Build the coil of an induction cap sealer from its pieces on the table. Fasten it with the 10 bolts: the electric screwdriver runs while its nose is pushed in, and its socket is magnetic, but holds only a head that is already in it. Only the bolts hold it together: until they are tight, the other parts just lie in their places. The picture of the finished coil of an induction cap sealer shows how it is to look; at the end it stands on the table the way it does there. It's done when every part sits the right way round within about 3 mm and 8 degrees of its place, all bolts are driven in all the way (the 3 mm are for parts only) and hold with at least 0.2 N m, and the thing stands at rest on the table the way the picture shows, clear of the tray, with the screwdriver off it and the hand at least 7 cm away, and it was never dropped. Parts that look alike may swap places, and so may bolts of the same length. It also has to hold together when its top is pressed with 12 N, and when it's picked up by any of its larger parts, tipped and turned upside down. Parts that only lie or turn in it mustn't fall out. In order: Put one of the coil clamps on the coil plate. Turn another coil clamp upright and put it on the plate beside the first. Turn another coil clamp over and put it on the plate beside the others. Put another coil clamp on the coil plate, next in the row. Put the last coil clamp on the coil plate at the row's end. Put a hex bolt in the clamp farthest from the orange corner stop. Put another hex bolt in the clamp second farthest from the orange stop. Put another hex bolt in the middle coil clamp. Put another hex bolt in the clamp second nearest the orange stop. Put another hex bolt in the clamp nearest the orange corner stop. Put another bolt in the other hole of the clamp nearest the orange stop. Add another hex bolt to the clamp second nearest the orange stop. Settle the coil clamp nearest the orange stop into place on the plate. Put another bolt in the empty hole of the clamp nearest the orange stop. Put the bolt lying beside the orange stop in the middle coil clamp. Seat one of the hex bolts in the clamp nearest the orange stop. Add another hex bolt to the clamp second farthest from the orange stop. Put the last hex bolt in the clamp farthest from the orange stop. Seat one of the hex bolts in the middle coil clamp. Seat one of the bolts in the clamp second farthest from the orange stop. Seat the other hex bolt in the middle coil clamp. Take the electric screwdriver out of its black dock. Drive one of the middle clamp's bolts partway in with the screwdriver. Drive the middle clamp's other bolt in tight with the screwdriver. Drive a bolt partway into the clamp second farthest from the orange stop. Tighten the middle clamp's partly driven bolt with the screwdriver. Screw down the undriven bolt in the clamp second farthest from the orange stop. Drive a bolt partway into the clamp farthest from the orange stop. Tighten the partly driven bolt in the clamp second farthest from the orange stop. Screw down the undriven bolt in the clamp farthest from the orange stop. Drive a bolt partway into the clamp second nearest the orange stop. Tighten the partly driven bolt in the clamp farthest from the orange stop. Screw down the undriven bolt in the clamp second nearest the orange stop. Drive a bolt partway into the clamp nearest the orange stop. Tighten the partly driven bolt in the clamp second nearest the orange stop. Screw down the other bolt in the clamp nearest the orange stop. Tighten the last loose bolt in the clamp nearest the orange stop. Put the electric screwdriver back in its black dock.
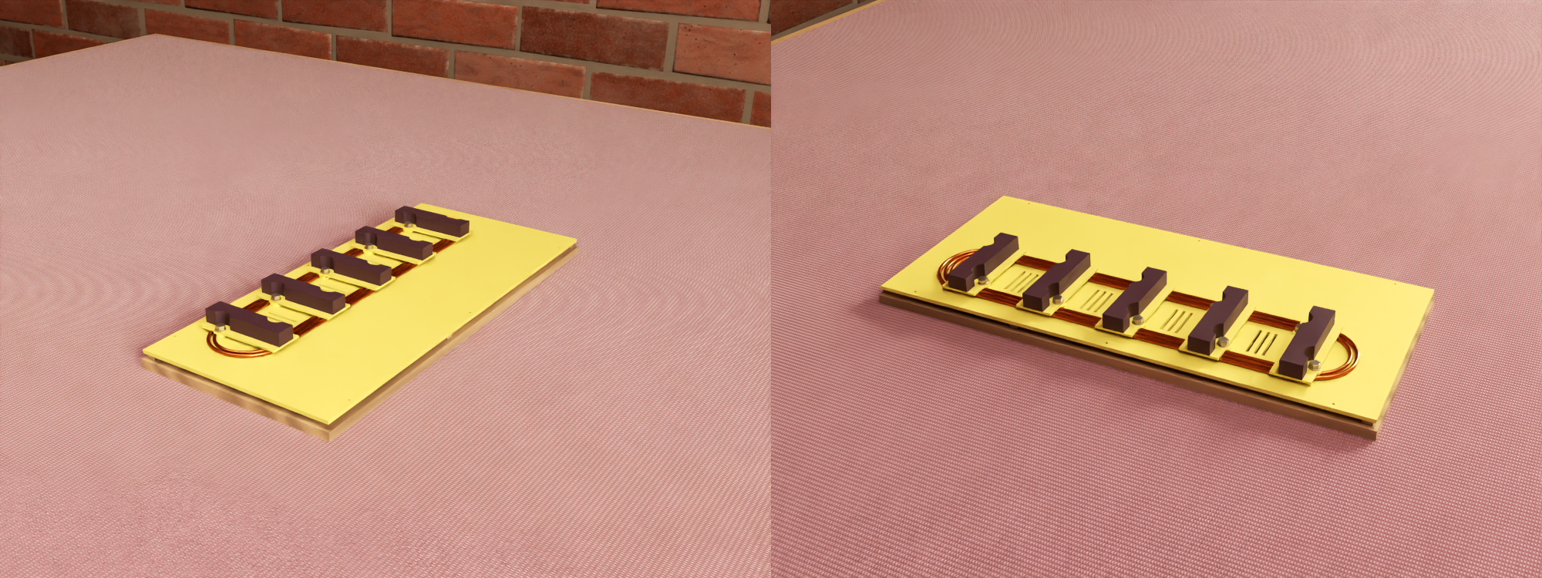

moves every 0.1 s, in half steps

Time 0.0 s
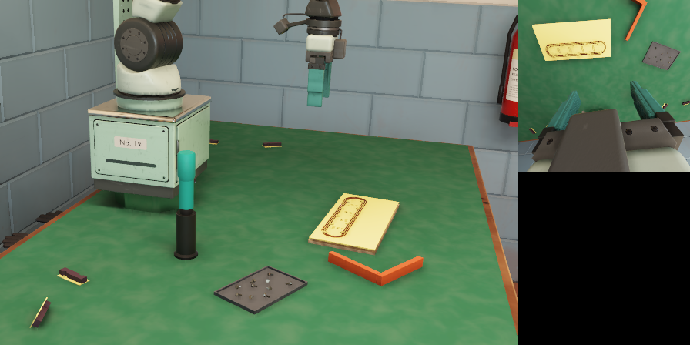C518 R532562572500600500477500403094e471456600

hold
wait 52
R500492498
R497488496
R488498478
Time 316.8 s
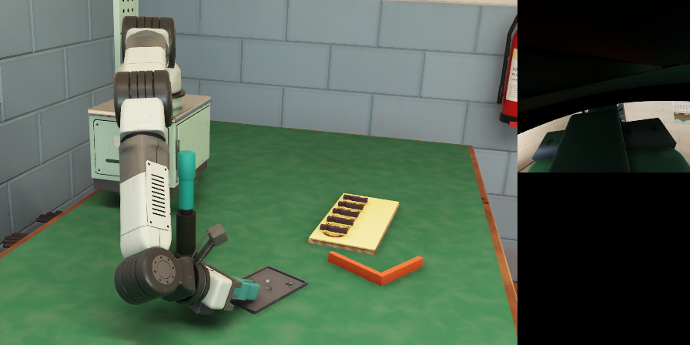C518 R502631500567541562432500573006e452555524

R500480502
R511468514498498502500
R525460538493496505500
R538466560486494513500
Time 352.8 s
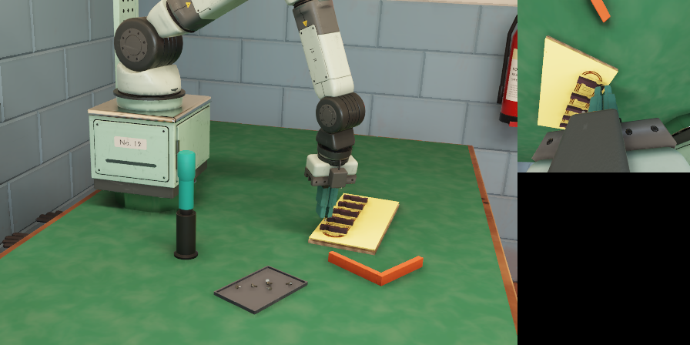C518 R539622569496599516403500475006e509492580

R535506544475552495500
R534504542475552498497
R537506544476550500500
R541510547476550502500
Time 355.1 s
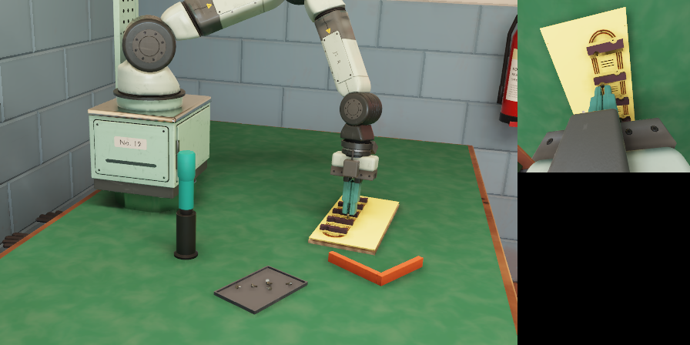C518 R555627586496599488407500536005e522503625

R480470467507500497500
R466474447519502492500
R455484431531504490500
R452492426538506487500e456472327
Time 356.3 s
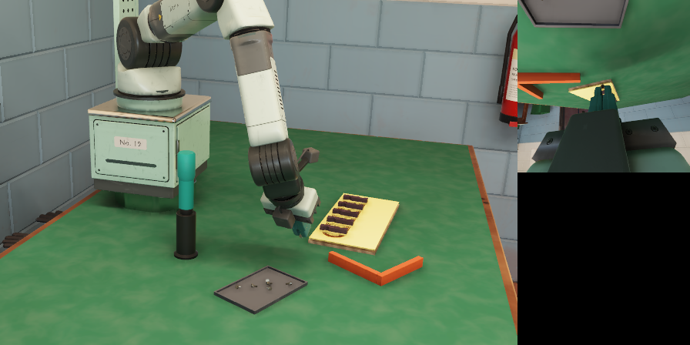C518 R524621541531573561411500546005e486506544

R451514424543506478500
R449520422541506478500
R450528430533504482500
R461534446524504487500
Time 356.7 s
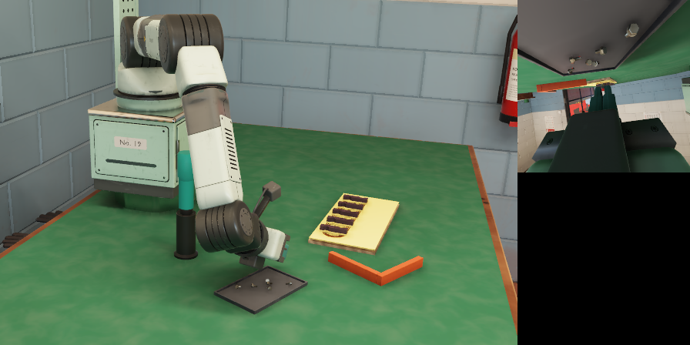C518 R513626525543548576413500549005e471531529

R478536470
R494530489504500499500
R500520498
R498512502
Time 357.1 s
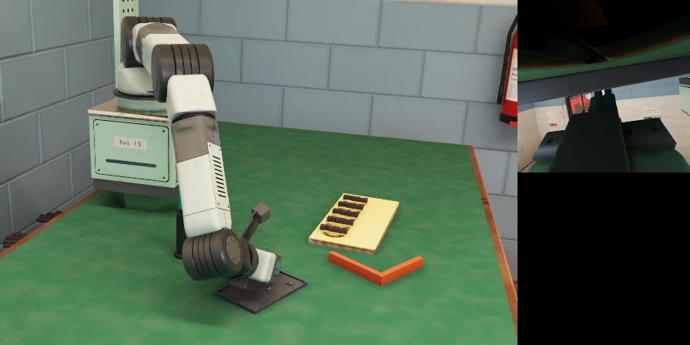C518 R512631522544545578413500549005e468543527

hold
hold
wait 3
R502500500500500500517
hold
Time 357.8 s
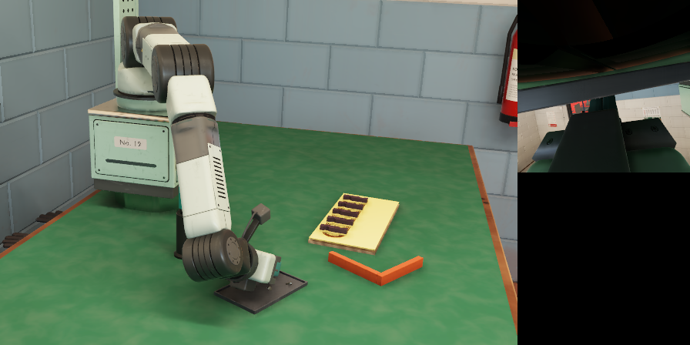C518 R512631522544545578413500549005e468543527

R500500500
hold
hold
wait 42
R500496500
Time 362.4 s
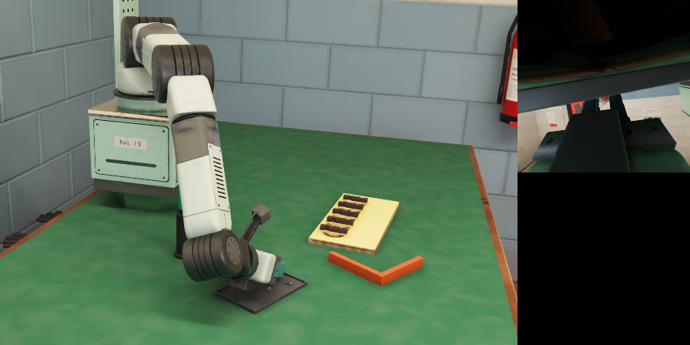C518 R512631522544545578413500549022e468543527

R500490500
R500486500502500498505
R502486500506502497500
R502492500506502497500
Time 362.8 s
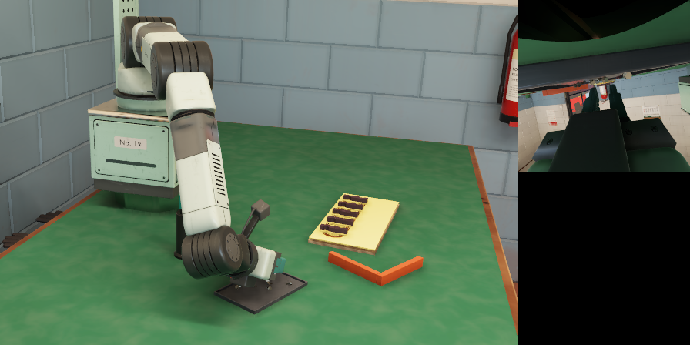C518 R512629522545543578413500550024e467542527

R500508498506500497500
R500516498504500497497
R498514502
R500508500
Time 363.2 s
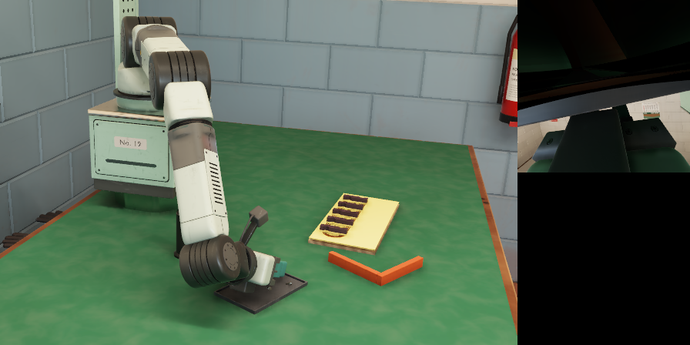C518 R512631522546540579413500550024e467546527

R500504500
hold
hold
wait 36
R500502500
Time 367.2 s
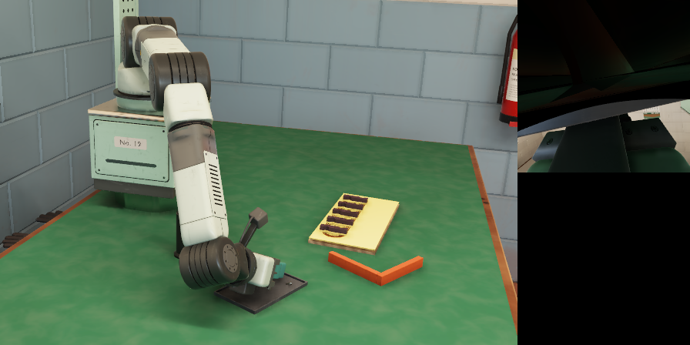C518 R512631522546541579413500550024e467547527

hold
hold
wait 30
R500500500500500500483
hold
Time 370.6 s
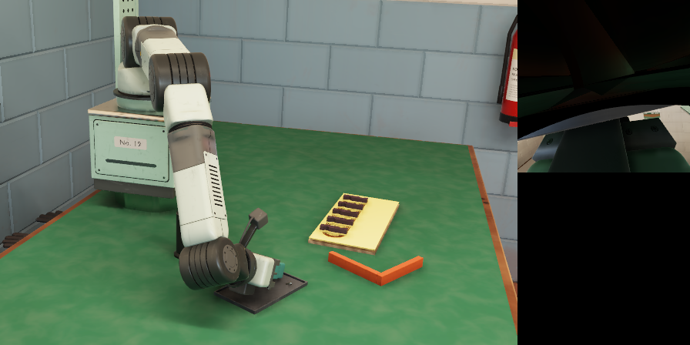C518 R512632522546540579413500550013e467547527

hold
hold
hold
hold
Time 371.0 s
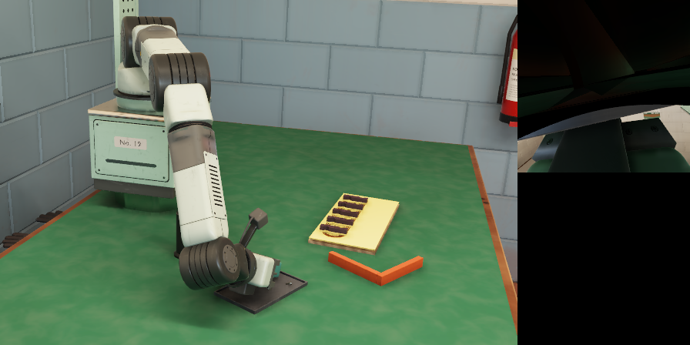C518 R512632522546540579413500550005e467547527

hold
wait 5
R500494500
R500480502
R510468512496500503500
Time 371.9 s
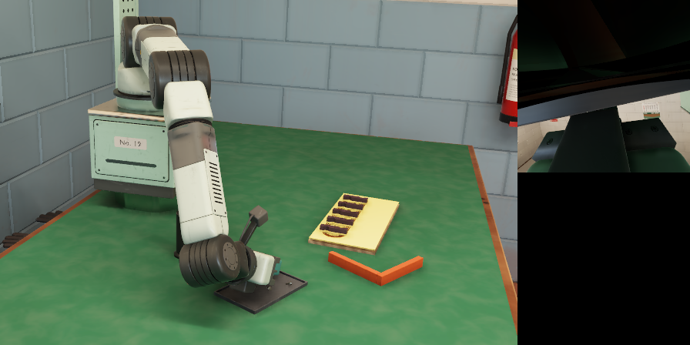C518 R512630522546541579413500550005e467545527

R526460532489498506500
R539462554478496512500
R545472569467496518500
R544484573461494521500
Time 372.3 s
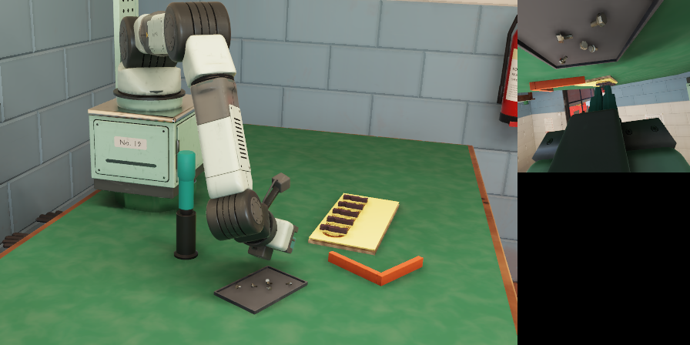C518 R519623533540556572413500549005e475522532

R546490575457494522500
R549492576455494523500
R548496574457494522500
R550500574457494522500
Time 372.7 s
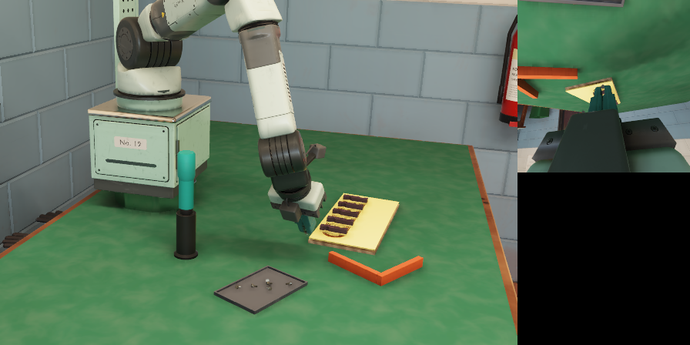C518 R530621550526582551410500544005e491501550

R548504572457494520500
R549506576457494518500
R547506579457494520500
R546506575457494520500
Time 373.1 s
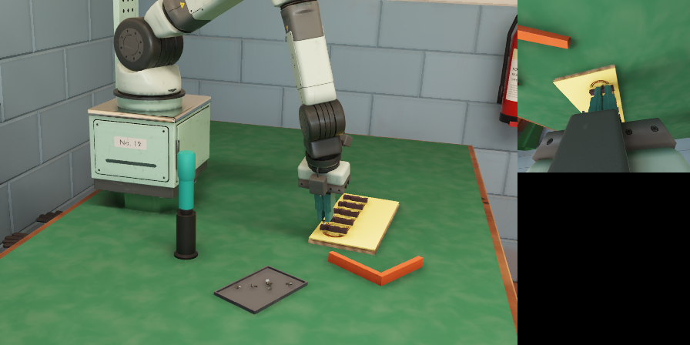C518 R540622566510597523409500541005e507492576

R549508576457494518500e567504675
R548510570460494516500e552522667
R552514574464494513500
R544518559472496511500
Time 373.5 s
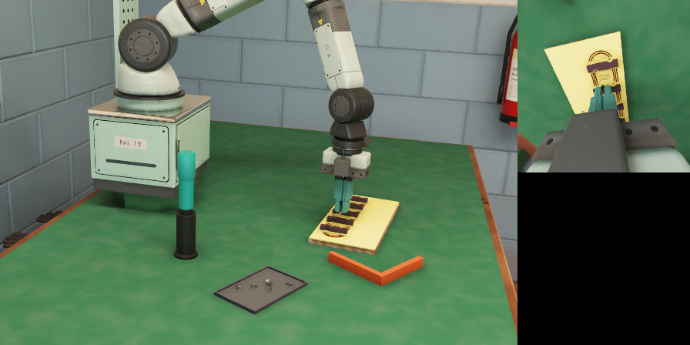C518 R551624581498600494407501537005e519496613

R527526538485498507500
R511526514
R502520502498500500500
R502510500
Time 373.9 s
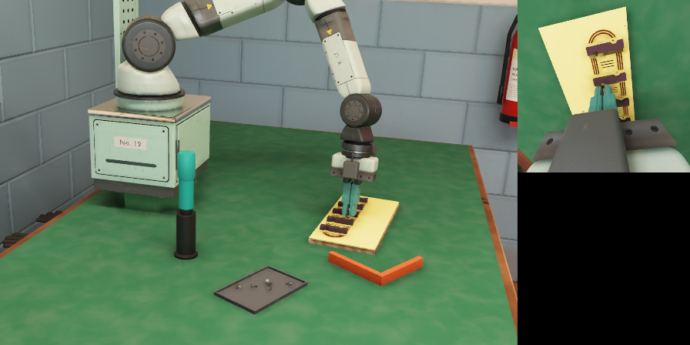C518 R555629586495599486407500536005e523503624

R500506500
hold
hold
hold
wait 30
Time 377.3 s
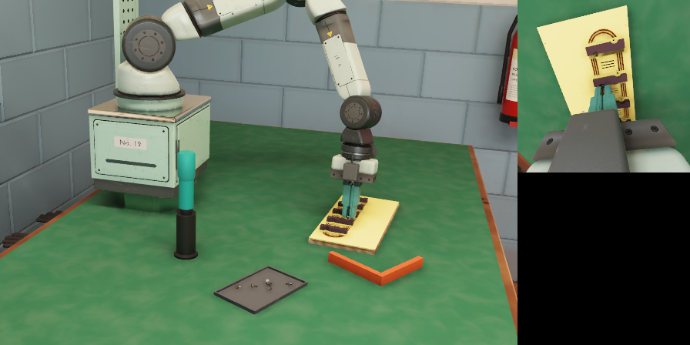C518 R555630586495599486407500536005e523504624

R500500502496502501500
R502500502494506503500
hold
R500500500498502500500
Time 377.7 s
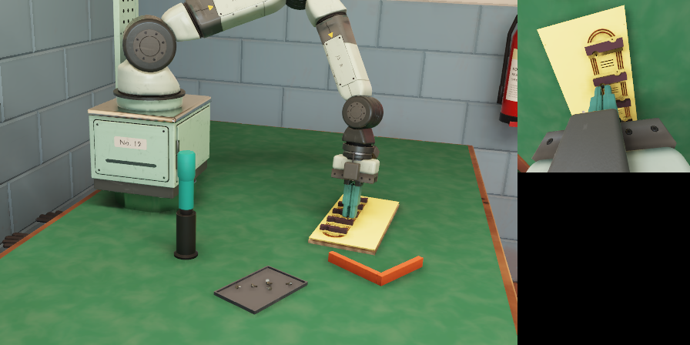C518 R555630586493598484408500538005e523505627

hold
R500500500
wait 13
R500500500500498500500
R500500500500496498500
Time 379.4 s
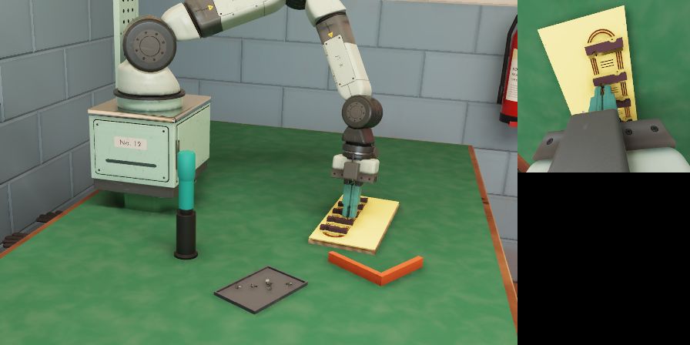C518 R555630587494598484407500538005e523505627

R500500500500494498500
hold
hold
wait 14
R500502500
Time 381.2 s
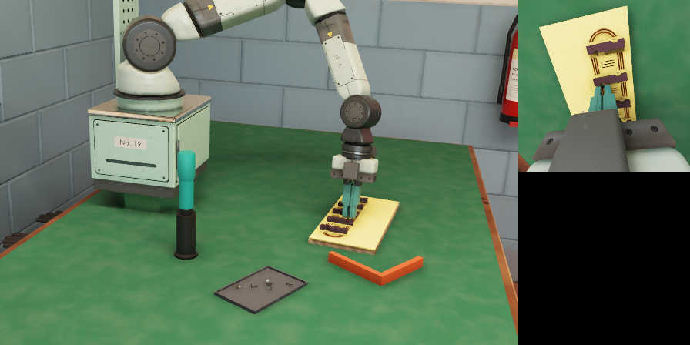C518 R555630587495598483406501535005e523505627

R500506500
R500508500
hold
hold
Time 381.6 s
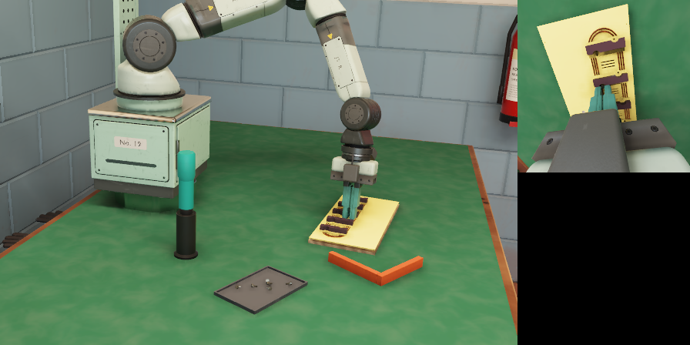C518 R555631587495598483406501535005e523506627

hold
hold
hold
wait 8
R500500500502502500500
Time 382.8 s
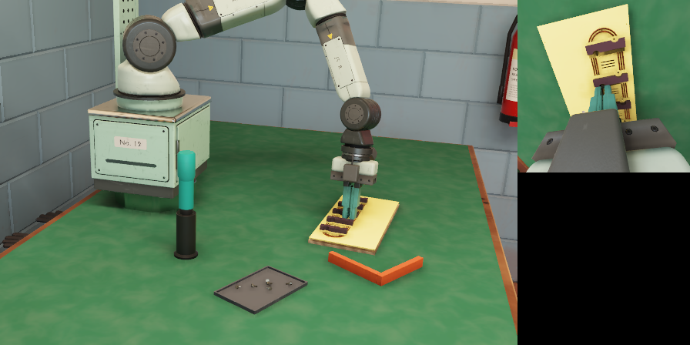C518 R555631587495598483406501535005e523506627

R500500498508506499500
R500500498508506501500
hold
hold
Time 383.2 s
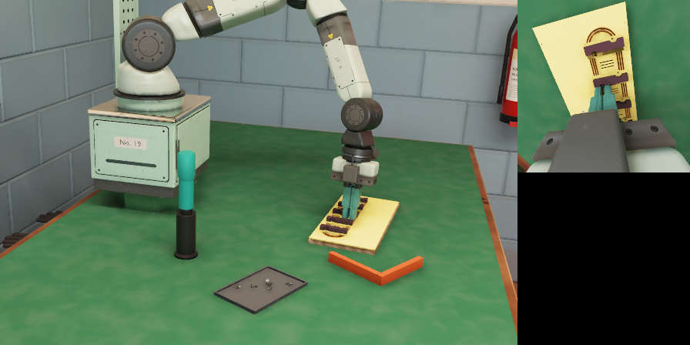C518 R555631586494599488408499538005e523505623

hold
hold
hold
hold
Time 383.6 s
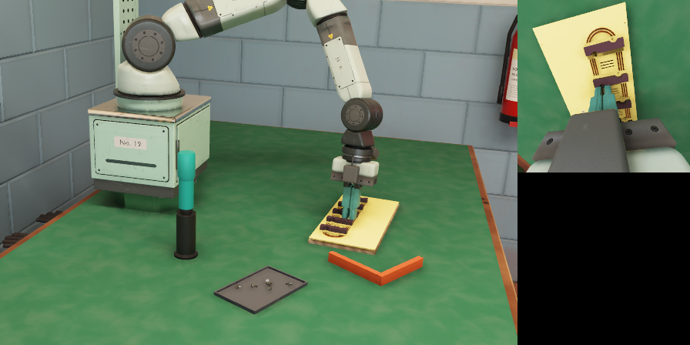C518 R555631586494599488408499538005e523505623

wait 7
R500502500
R500504500
hold
hold
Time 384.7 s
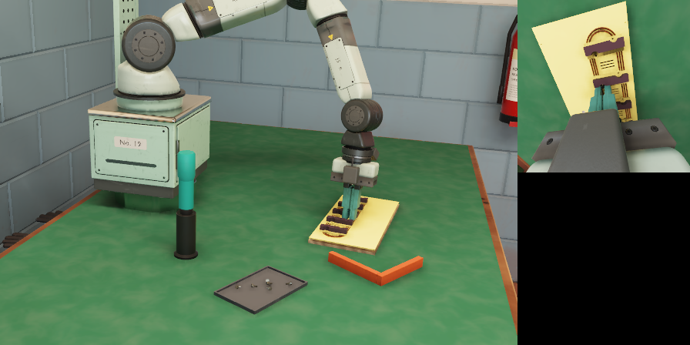C518 R555631586494599488408500538005e524505623

hold
hold
hold
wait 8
R500500500500500500516
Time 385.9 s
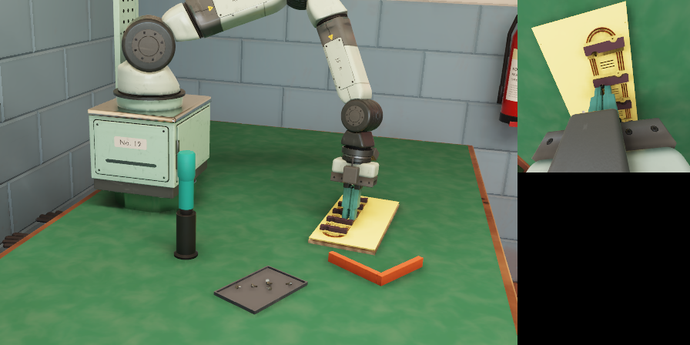C518 R555631586494599488408499538005e524505623

hold
hold
hold
hold
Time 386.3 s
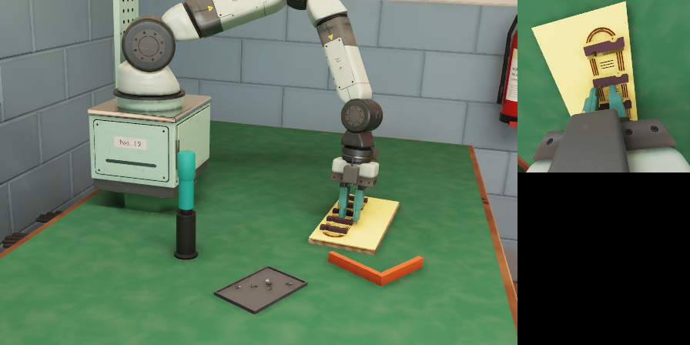C518 R555631586494599488408500538021e524505623

hold
hold
hold
hold
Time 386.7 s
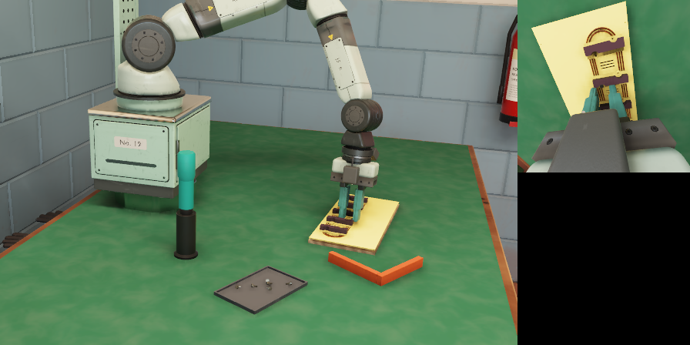C518 R555631586494599488408499538021e524505623

hold
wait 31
R500500500507498497500
R500498502515494495500
hold
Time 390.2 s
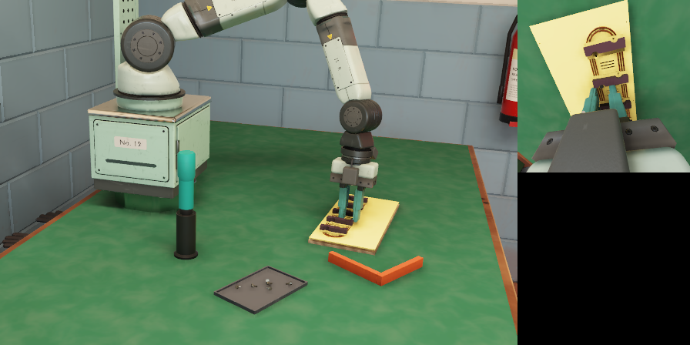C518 R555631587496600493407499537021e523504618

R502498502504498499500
hold
hold
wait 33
R500498498
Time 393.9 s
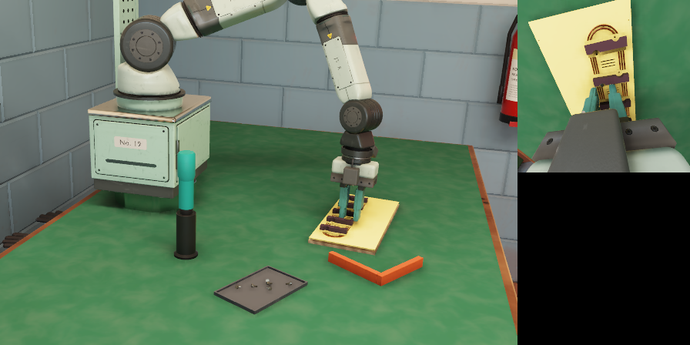C518 R555631587497600494407499536021e523503616

R500490498502500500500
R498484500507500497493
R496482501524500489500
R496484501538500485500
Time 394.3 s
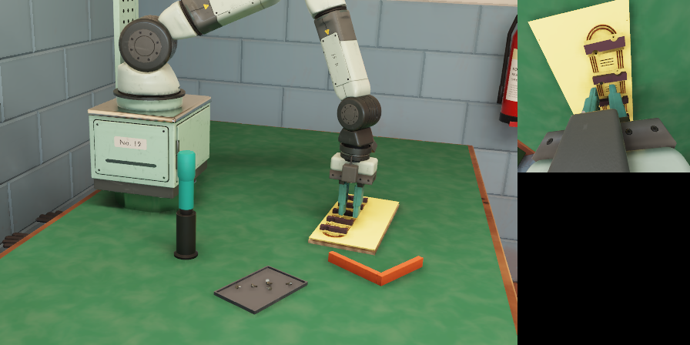C518 R555628587500600503407499536021e521499608

R496492501536500485504
R498502502526500489495
R500508502515500493500
R500508502
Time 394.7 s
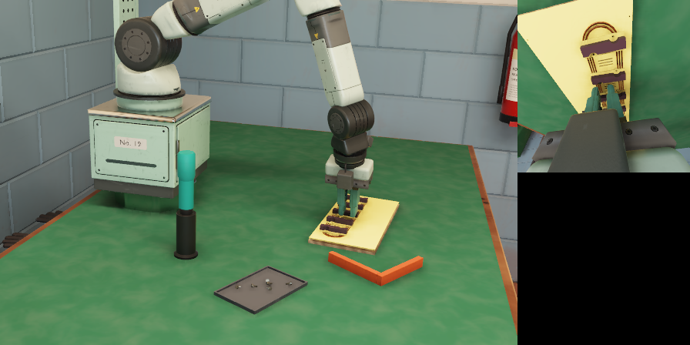C518 R554628587509597522406500535015e516498588

hold
R500500500500502500497
R500500500
R500500500500500500497
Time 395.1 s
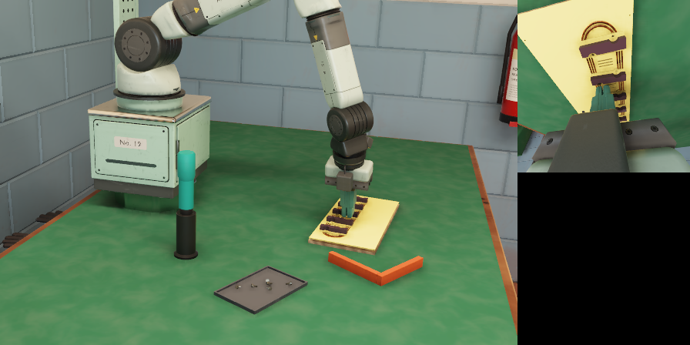C518 R554629587509597523407500536001e516498588

hold
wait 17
R500502498
R500504498
hold
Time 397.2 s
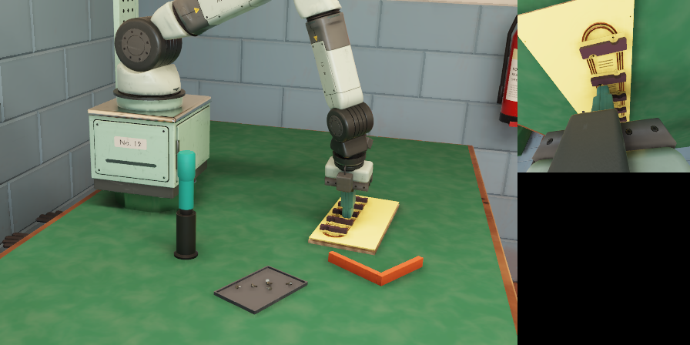C518 R554629587509597523407500536000e516499587

hold
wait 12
R500502500
R500506500
hold
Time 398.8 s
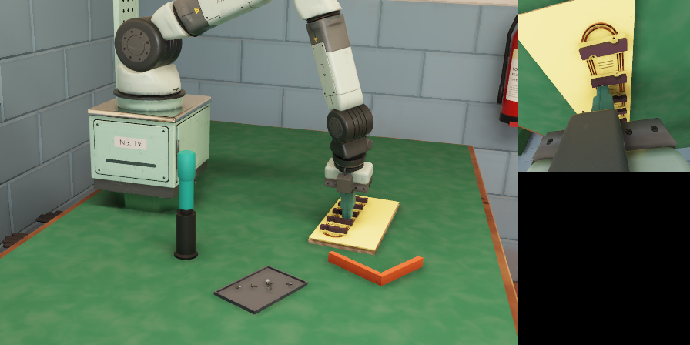C518 R554630587509597523407500536000e516499587

hold
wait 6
R498502502
hold
hold
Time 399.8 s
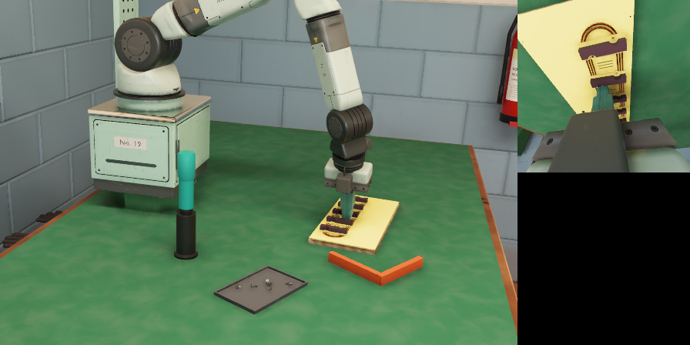C518 R554630587509597523407500536000e516499587

R501502504
R499502504
hold
R500500500
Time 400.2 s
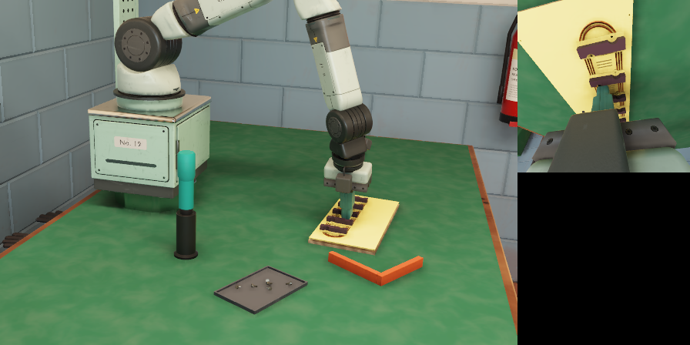C518 R554630587509597523407500536000e516499587

R500498500
R500496500
R500494502
R500494502
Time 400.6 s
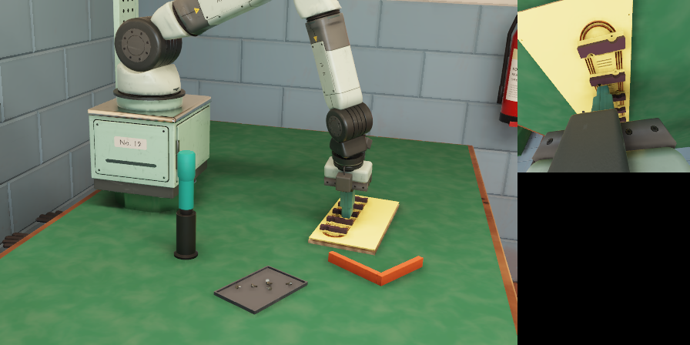C518 R554629588509597523407500536000e516498588

R502494500
R504496497500500500525
R507496497
hold
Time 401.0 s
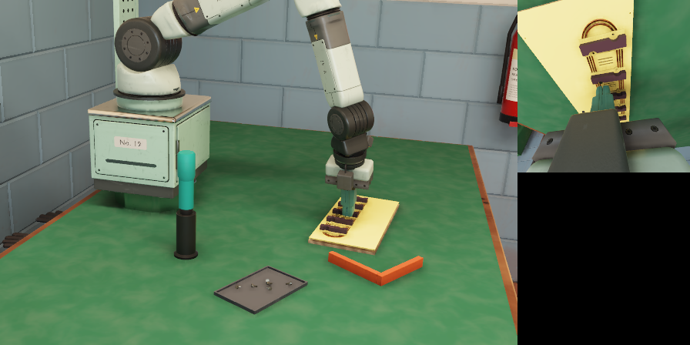C518 R555628587509597523407500536000e516498588

R504500499
hold
hold
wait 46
R500492498
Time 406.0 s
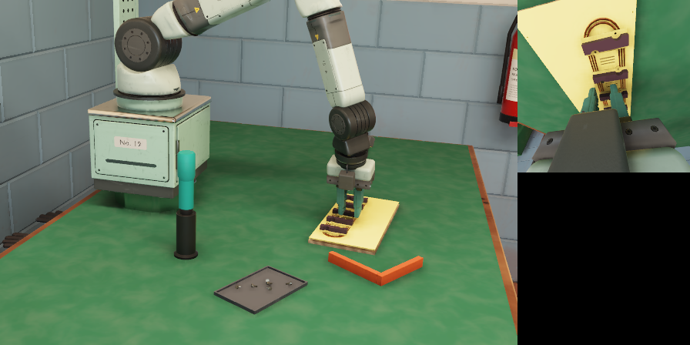C518 R555628587509597523407500536025e516498588

R497484494
R485480476502504500500
R469480453507510497500
R456484437515518493500
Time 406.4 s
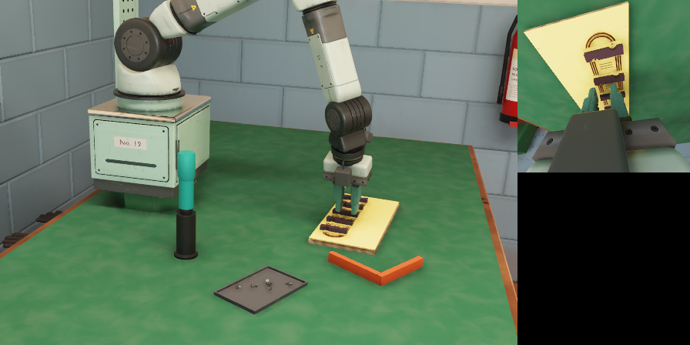C518 R552624582511596525408500539025e512495583

R452488426521528490500
R452492426524534487500
R449494422526536485500
R451494422525536481500
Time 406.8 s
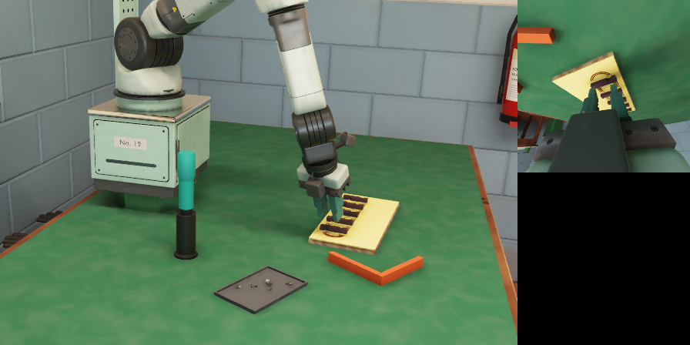C518 R541622565527589536420500560025e496495558

R451494422523536480503
R448496420521536480500
R448496420520536478500
R446498418518538474497
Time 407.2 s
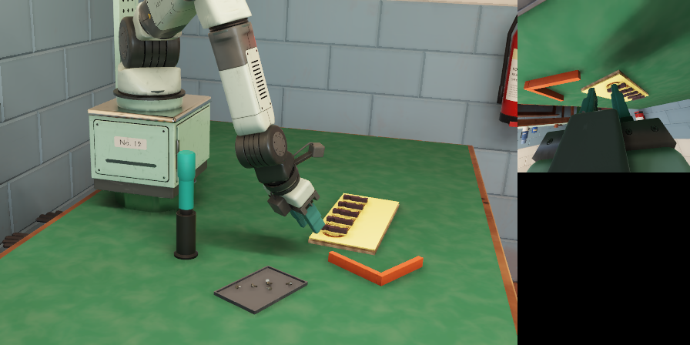C518 R531621550548579539437500577028e472500539

R448500418515538473500
R444502417515538473500
R445504421513536473500
R442508419511538472500
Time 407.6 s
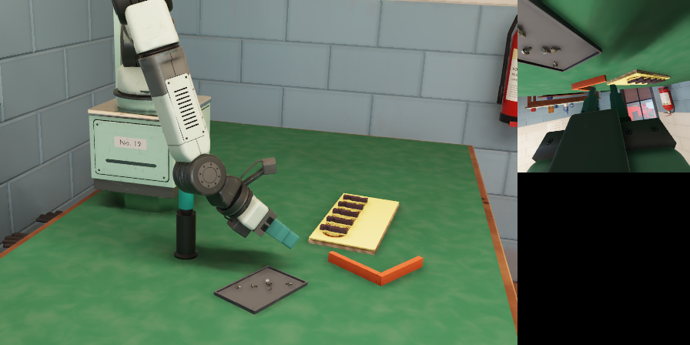C518 R518621530575560528465500594024e446510528

R447512420509538470500
R444520419507534472500
R447526424504526479500
R459532445502518487500
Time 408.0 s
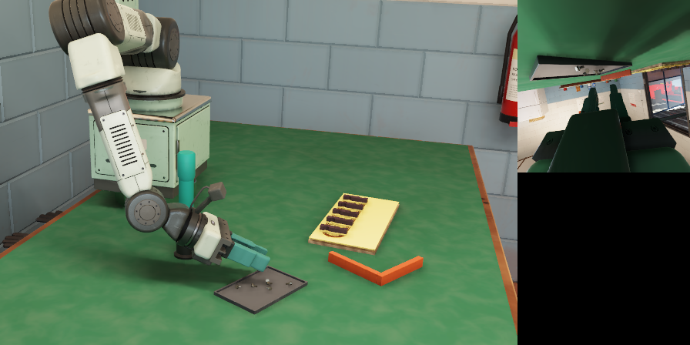C518 R506625513590543511488500599024e427525525

R481532473501508494500
R492528491
R498518498
R500510500
